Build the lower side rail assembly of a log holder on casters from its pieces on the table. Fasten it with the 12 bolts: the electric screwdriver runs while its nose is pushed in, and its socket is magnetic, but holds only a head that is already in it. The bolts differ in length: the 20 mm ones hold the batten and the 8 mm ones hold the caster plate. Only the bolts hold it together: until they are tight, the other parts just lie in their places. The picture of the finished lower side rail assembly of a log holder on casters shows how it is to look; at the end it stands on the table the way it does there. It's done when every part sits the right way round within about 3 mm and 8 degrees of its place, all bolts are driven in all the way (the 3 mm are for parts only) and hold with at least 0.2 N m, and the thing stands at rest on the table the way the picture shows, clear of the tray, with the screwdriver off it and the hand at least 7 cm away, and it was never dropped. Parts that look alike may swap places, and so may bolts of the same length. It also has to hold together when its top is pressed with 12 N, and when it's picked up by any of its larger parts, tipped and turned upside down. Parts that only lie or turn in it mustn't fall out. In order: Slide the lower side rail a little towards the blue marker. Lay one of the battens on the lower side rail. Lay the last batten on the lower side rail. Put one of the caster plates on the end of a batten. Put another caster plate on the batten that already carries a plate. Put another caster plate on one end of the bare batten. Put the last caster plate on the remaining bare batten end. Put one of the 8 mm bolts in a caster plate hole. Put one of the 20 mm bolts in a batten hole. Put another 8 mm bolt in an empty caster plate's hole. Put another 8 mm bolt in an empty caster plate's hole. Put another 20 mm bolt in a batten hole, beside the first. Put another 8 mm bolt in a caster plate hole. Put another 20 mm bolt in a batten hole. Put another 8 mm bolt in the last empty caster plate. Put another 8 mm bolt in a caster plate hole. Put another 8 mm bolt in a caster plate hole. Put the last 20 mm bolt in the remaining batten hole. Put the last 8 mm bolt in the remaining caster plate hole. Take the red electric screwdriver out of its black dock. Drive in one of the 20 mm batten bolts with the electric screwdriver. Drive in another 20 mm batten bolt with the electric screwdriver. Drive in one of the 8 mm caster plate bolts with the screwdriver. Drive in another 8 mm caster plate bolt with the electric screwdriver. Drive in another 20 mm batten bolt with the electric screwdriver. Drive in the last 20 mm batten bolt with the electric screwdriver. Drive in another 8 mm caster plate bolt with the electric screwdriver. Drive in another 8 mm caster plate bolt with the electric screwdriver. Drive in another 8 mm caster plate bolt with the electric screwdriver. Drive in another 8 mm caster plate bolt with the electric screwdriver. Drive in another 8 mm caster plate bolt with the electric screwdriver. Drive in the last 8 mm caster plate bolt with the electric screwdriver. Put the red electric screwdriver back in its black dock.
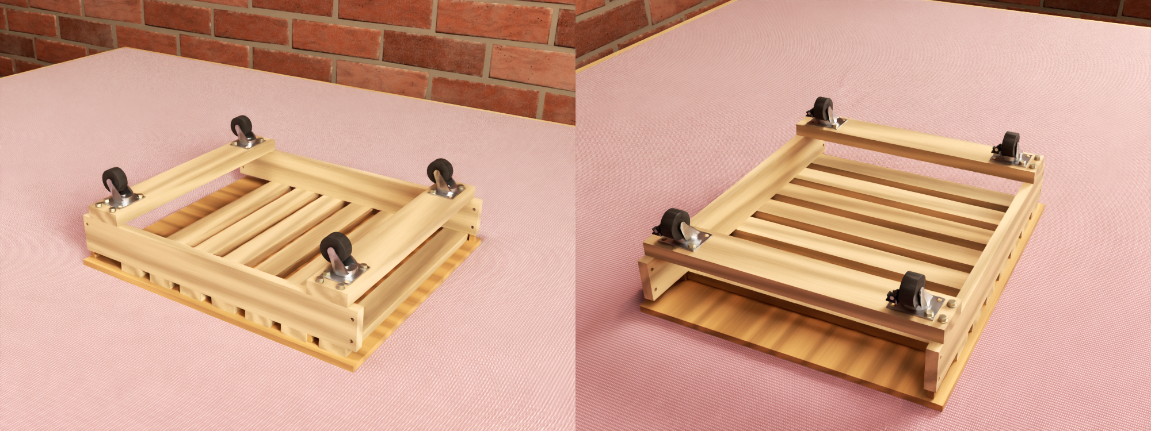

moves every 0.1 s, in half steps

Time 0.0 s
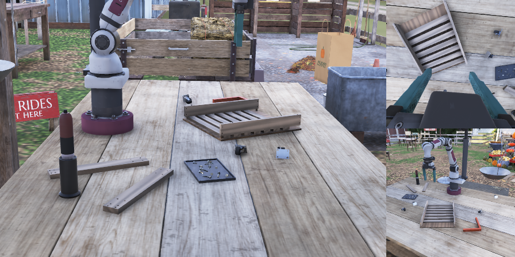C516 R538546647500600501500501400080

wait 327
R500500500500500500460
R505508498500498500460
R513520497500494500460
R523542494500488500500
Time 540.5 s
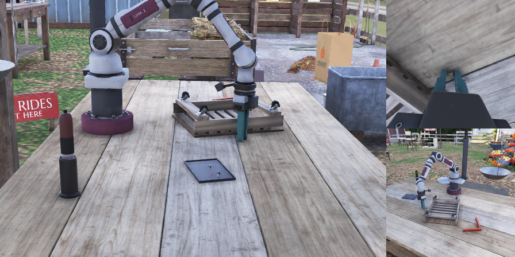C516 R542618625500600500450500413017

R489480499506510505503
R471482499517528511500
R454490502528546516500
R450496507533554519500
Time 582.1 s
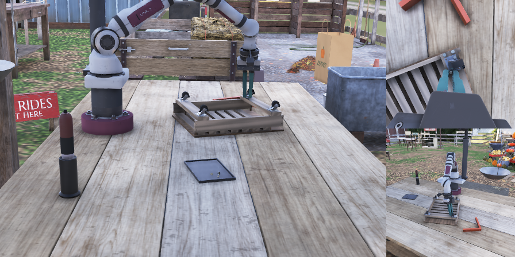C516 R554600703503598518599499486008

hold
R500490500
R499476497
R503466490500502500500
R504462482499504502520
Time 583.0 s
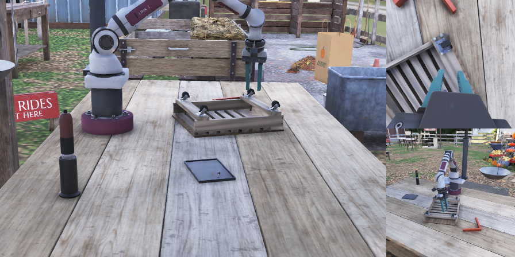C516 R558591690504599516596500473028

R527496395496528503500
R522496393496530503500
R518496391497530501500
R514496391496530500500
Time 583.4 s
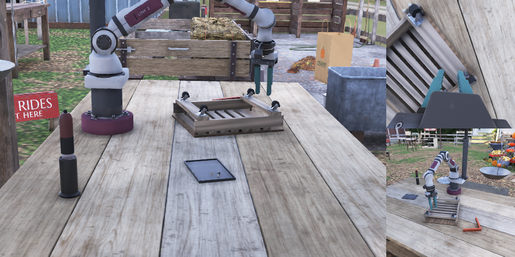C516 R563590670505599514589502455028

R511498392495530502500
R509502391496530503500
R502504392496528503500
R495502393496528503500
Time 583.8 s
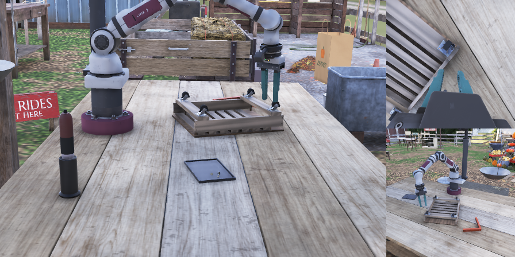C516 R566590647506599511577502437028

R488502394495530502500
R480504392495530502500
R474508394496528503500
R474510394496528505500
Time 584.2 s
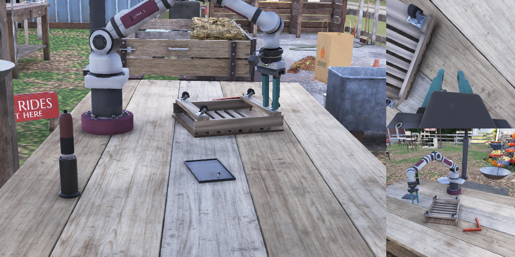C516 R563591624507599508562502422028

R472512397496530505500
R468514402496530503500
R464516402496528503500
R459516402496528503500
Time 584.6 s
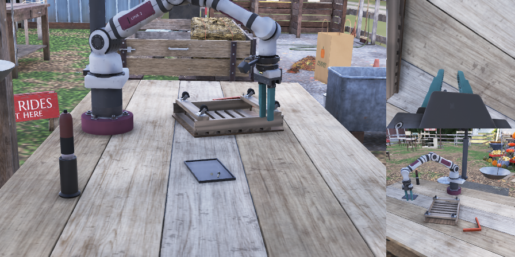C516 R557594602506600505544502410028

R455516406496528503500
R452516412496528503500
R448518414497530505500
R447520414497528505500
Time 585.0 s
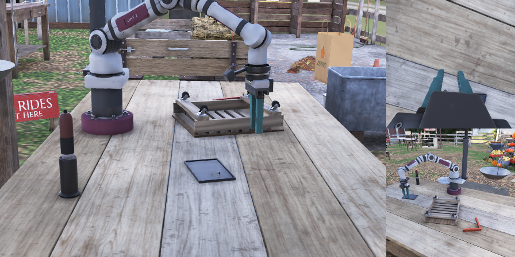C516 R547597582504600503524502403028

R442522414496528503500
R439522416496528503500
R433522418498528504500
R431520419498528504500
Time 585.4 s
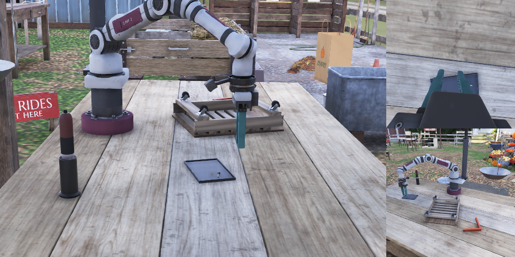C516 R533602562502600501500501400028

R437522429496526503500
R443530443496522503500
R462534464498514504500
R481532484
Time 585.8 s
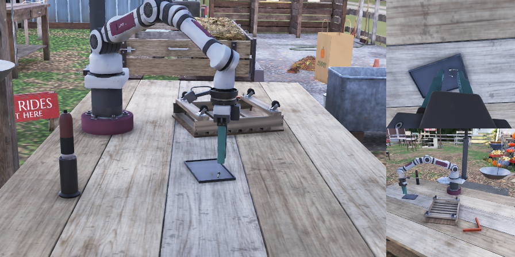C516 R521608550500600500484500401028

R493520496
R498508499
hold
R500500500
hold
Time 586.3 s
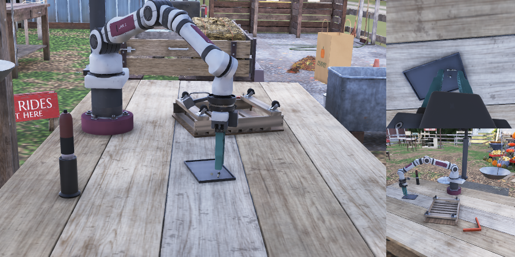C516 R520611549500600500484500401028

hold
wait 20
R498506499
R495514497
R494518499
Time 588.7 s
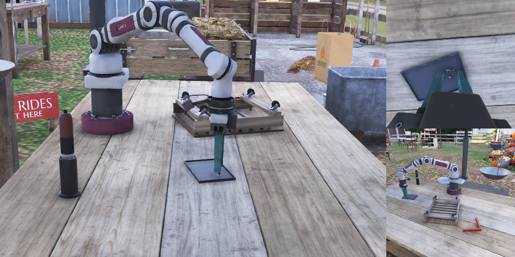C516 R520612549500600500484500401028

R496520500
R497518501
R497516501
R499510502
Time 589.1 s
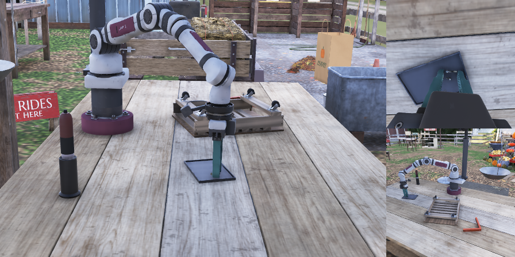C516 R519617549500600500484500401028

hold
R500500500
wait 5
R501500498
R502500496
hold
